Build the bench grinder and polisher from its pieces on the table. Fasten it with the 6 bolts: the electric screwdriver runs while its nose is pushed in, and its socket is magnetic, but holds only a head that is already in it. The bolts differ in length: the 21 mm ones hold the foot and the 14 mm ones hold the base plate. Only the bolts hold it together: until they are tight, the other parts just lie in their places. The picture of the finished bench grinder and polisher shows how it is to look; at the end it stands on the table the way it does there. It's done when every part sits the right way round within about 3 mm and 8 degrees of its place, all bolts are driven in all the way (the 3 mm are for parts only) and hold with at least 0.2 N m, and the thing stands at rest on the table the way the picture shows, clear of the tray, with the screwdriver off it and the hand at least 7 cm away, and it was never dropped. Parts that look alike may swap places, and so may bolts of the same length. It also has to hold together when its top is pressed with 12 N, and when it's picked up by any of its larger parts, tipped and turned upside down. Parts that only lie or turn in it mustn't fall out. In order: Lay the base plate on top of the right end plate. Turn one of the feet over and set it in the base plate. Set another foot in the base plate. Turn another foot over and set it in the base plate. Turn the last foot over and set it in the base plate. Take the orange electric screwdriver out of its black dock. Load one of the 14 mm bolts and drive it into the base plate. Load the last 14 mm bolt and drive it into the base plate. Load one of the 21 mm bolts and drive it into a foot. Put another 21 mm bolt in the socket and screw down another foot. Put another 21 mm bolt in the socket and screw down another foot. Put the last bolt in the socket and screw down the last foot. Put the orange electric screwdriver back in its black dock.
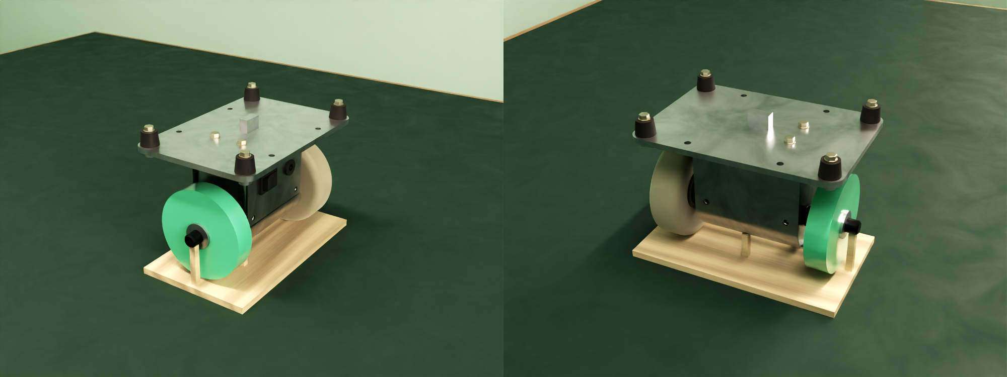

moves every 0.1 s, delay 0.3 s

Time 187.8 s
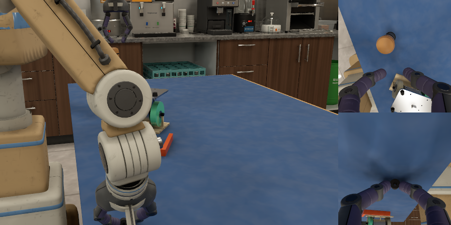C516 R479590393487581558402499480011t500486646i500514646e452486363 L451526599502600500599499510026t500522646i500479647e402442618

Rt500498500i500502500
Rt500495500i500505500
Rt500492500i500507500
Rt500492501i500508501
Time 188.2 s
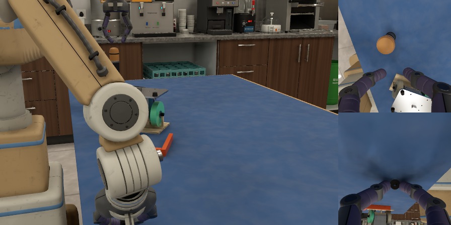C516 R479591393487576564402500481012t500486645i500514646e452488364 L451526599502600500599498510026t500522646i500479647e402442618

Rt500492501i500507501
Rt500494502i500506501
R499499501496500500500i500505501
R499497502490500499500t500497501i500502501
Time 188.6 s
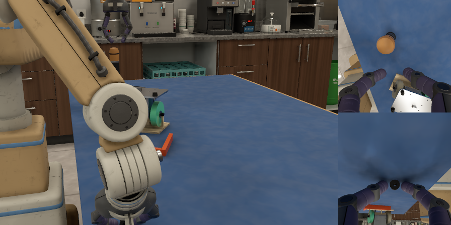C516 R479591393487576564402500481020t500482645i500518646e452488364 L451526599502600500599498510026t500522646i500479647e402442618

R498496504484500497500t500501500i500495499
R497495504479500496500t500503499
R497495505472500495500
R497496507465500494500t500502499i500496499
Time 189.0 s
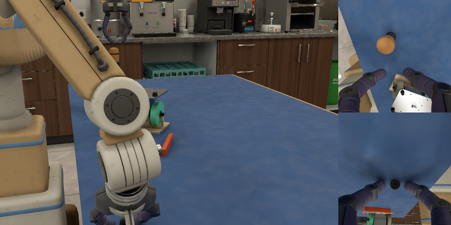C516 R479591393488580559402499481030t500477646i500523647e452486363 L451526599502600500599498510026t500522646i500479647e402442618

R497497509459499493500t500499501i500503501
R498497509455499492500
R498498509455500492500
R499500508457499491500
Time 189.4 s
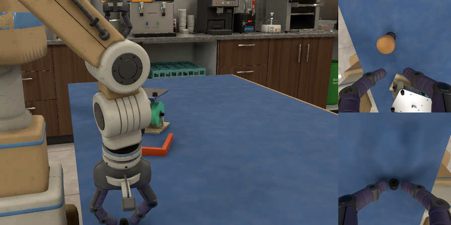C516 R478590394494597524402499481021t500480645i500518645e449480360 L451525599502600500599498510026t500522646i500479647e402442618

R499501508463499492500e554533602
R498501508468499493500e536527605
R498501505475500495500e519520592
R498502503480500496500e506517573
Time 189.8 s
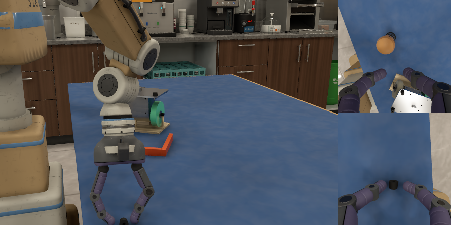C516 R477589395506593463402499481026t500479646i500521646e472487383 L451526599501600500599499510026t500522646i500479647e402442618

R499501501487501497500
hold
hold
hold
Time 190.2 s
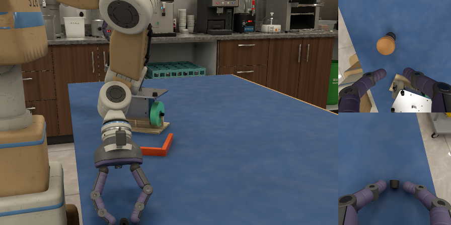C516 R478589396513572432402500480026t500479646i500521646e482496419 L451526599502600500599498510026t500522646i500479647e402442618

hold
hold
hold
hold
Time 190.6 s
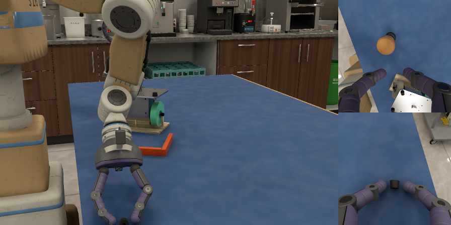C516 R478589396514569429402500481026t500479646i500521646e481497423 L451526599502600499599498510026t500522646i500479647e402442618

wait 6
R499500499
R499501498
hold
R499499499
hold
Rt500505500i500495500
hold
Rt500505500
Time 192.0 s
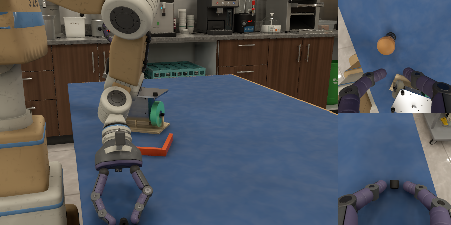C516 R478590396514569429402500481026t500479646i500521646e481498423 L451526599502600499599498510026t500522646i500479647e402442618

Rt500505500i500495500
Rt500505500i500495500
Rt500506500i500495500
Rt500501500i500498500
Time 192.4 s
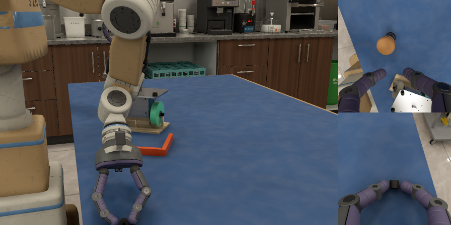C516 R478590396514569429402500481017t500483646i500516646e481498423 L451526599502600499599498510026t500522646i500479647e402442618

Rt500504498i500495498
hold
Rt500505498i500494498
Ri500494498
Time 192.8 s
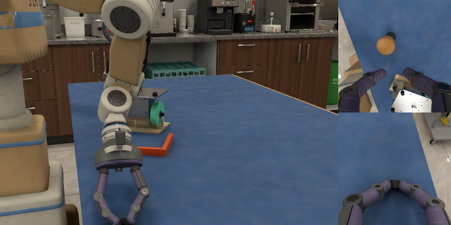C516 R478590396514569429402500481011t500486647i500514647e481498423 L451526599502600499599498510026t500522646i500479647e402442618

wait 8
R499499499
R499496499
R499493499501500500500e503492501
R499492498506500501500
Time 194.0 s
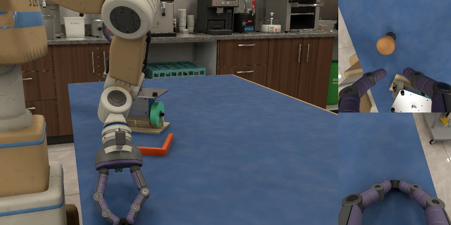C516 R478590396514569429402500481010t500487646i500513647e481498423 L451526599502600499599498510026t500522646i500479647e402442618

R500492497512500503500
R500493496519500504500
R499494496525500505500e490467424
R499496495530500506500
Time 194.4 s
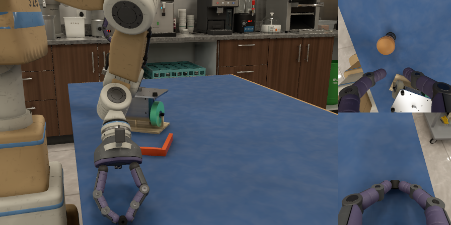C516 R478588396513571431402500481010t500487646i500513647e482494422 L451526599502600499599498510026t500522646i500479647e402442618

R500498494534500507500
R500500495538500508500e431486407
R501500496545500508500e421500423
R503500493546501507500
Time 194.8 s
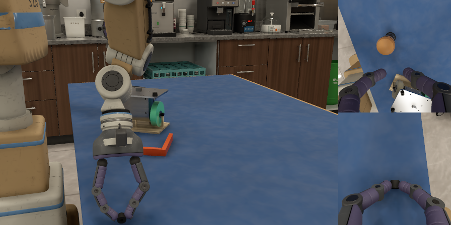C516 R477587395507591459402499481010t500487646i500513647e478481392 L451526599502600499599499510026t500522646i500479647e402442618

R504500492544501506500i500494498
R503501494539500506500
R501503494532500505500e506521507
R500505496524500503500
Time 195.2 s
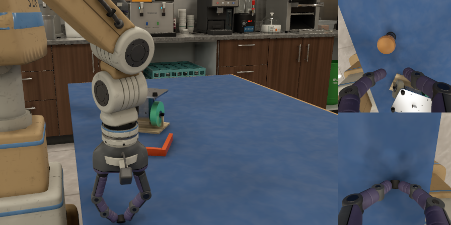C516 R477588395494598517402498481009t500488646i500513647e451478361 L451526599502600500599498510026t500522646i500479647e402442618

R498507497519500503500
R498504499512500502500
Rt500503499i500495498
Rt500501500i500498499
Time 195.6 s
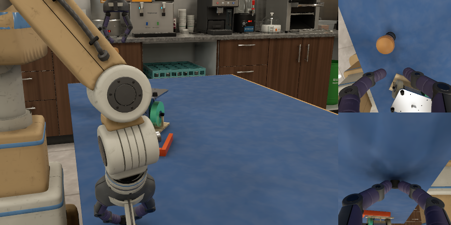C516 R478590394487579560402499481008t500488646i500513647e451486363 L451526599502600500599499510026t500522646i500479647e402442618

Rt500499500i500501500
Rt500497500i500503500
Rt500495500i500504500
Rt500490500i500508500
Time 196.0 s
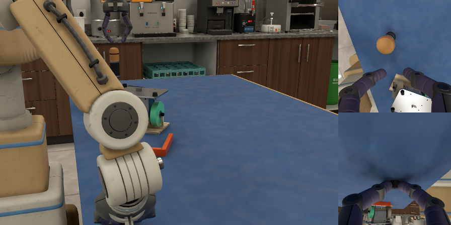C516 R478591394486572568402499480008t500488646i500513647e453490365 L451526599502600500599498510026t500522646i500479647e402442618

Rt500490500i500509500
Rt500491501i500508500
Rt500494501i500506500
R499498501495500499500t500497501i500501500
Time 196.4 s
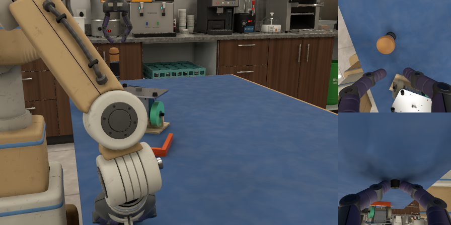C516 R478591394486572568402499480016t500484645i500517646e453490365 L451526599502600500599498510026t500522646i500479647e402442618

R498495503488500498500t500502500i500494499
R497494505479500497500
R497495506471500495500
R497495507466500494500t500500501i500502501
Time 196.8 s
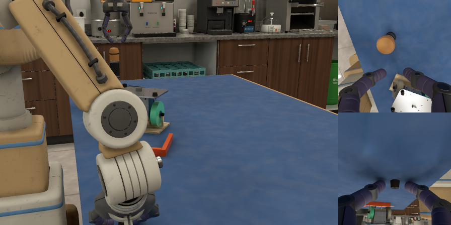C516 R478591394487574566402500481031t500477646i500524646e452489364 L451526599502600500599498510026t500522646i500479647e402442618

R498496507464499493500i500503501
R499498505469499494500t500499500
R500500504477500495500
R500501503487500497500
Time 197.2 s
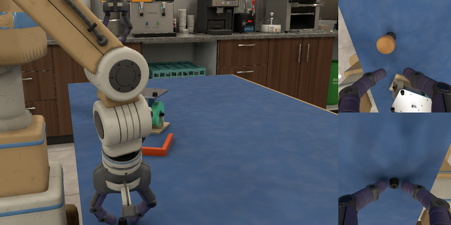C516 R477590396492594534402499481023t500479646i500518646e448481360 L451526599502600500599499510026t500522646i500479647e402442618

R499500502494500499500
hold
R499499500500500500500
hold
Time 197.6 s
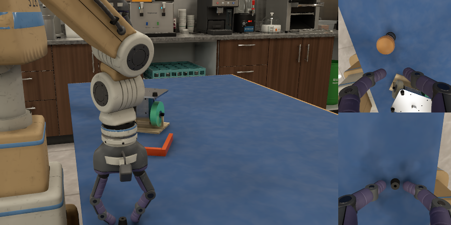C516 R478590396500600501402500481026t500478646i500521646e455481364 L451526599501600500600499510026t500522646i500479647e402442618

hold
hold
hold
hold
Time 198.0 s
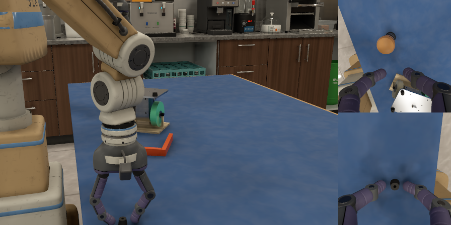C516 R478590396500600499402499481026t500478646i500521646e455481365 L451526599502600500599498510026t500522646i500479647e402442618

Rt500502500i500498500
Rt500504500i500496500
Rt500504500
Rt500504500i500496500
Rt500504500i500496500
Rt500504500i500496500
Rt500504500i500496500
Rt500504500i500496500
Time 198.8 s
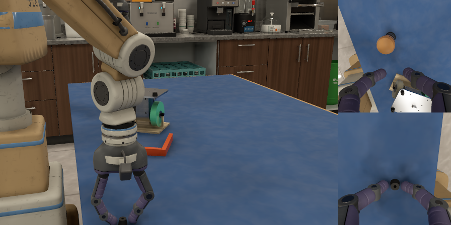C516 R478590396500600499402499481018t500483646i500517646e455481365 L451526599502600500599498510026t500522646i500479647e402442618

Rt500501499i500497499
Rt500502499i500495498
Rt500504499i500494498
hold
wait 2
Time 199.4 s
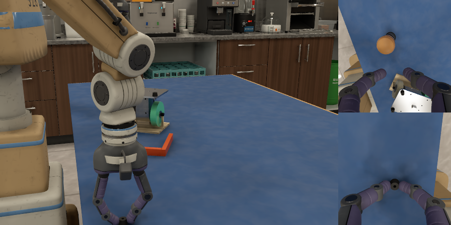C516 R478590396500600499402499481011t500486646i500513646e455481365 L451526599502600500599498510026t500522646i500479647e402442618

hold
hold
hold
hold
hold
hold
hold
hold
hold
Rt500504498
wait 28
R499496501
R499493501
R499487500
R499483499
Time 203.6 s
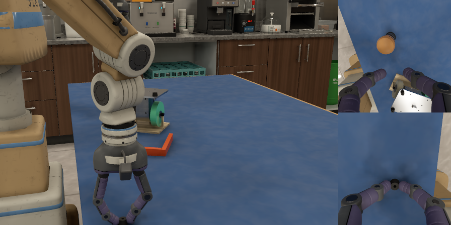C516 R478590396500600499402499481010t500487646i500514647e455481365 L451526599502600500599498510026t500522646i500479647e402442618

R499486499
R499492500
hold
hold
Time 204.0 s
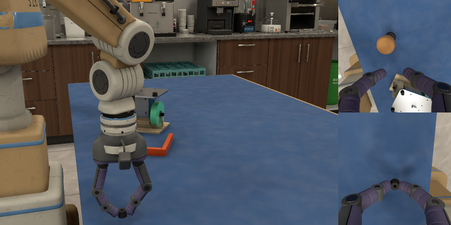C516 R478586396500600499402500481010t500487646i500514647e453480363 L451526599502600500599499510026t500522646i500479647e402442618

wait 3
Rt500503499
B500503500
B500510500
R499498501 B500519500
